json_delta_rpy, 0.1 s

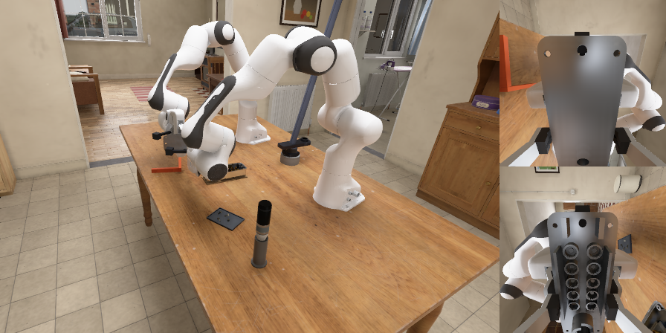R 553 -18 198, 0 100 0, 0 0 -100, 47. L 547 15 198, 1 -100 1, -1 1 100, 68. Camera 879 1028 630, -47 -76 -45, -87 50 6

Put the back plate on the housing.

{"right": {"position": {"x": 0.0, "y": 0.0, "z": -0.4}, "grip": 0.76}, "left": {"grip": 0.72}}
